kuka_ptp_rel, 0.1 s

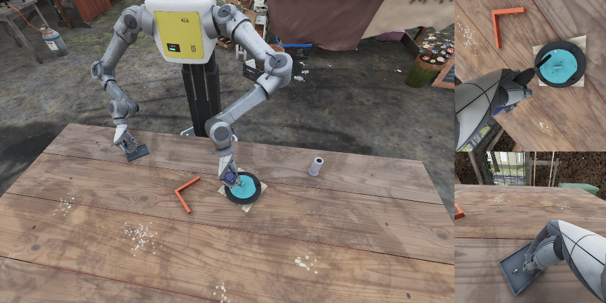R joints 9 49 -47 115 6 -46 95, 543 -211 24, 12 51 -85, 96 -28 -3, 0, tips 19 44 123, 19 56 124, 7 49 68, -11 47 60. L joints 65 55 -79 90 51 -73 -30, 738 394 171, 25 82 -52, -31 57 76, 0, tips 25 -80 122, 25 -84 102, 6 -54 85, -13 -44 81. Torso joints 762. Base. Camera 1152 409 870, -62 -12 -78, -16 99 -2

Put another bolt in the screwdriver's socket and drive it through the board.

; hold
